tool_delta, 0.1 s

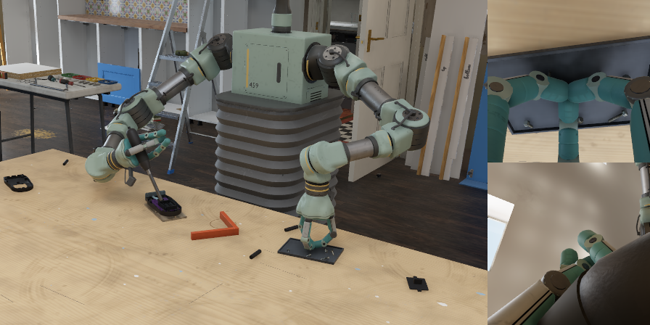R -222 463 1727, 79 -49 -38, 46 5 89, 23, tips 0 26 136, 12 12 155, -13 8 156. L 198 681 1512, 0 100 0, 100 0 -2, 0, tips 0 6 132, 6 -4 133, -6 -4 133. Base. Camera 689, 1 29 96, 100 -3 0

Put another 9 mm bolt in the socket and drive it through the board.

R500500500500500500504t505510491i499496500m498495498 L499495505t500497498i495503496m506503496 B500500500
